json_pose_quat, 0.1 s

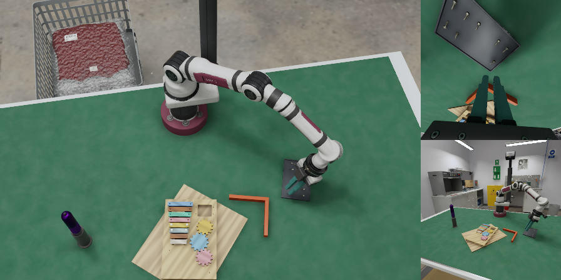R 376 300 61, 2 -36 -93, 96 28 -9, 9. Camera 978 -49 1504, -50 7 -87, 16 99 -1
{"arm": {"position": [0.376, 0.300, 0.061], "rotation": [0.117, 0.582, 0.792, -0.143], "gripper": 0.009}}

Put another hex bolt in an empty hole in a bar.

{"arm": {"position": [0.371, 0.327, 0.054], "rotation": [0.088, 0.672, 0.729, -0.096], "gripper": 0.010}}
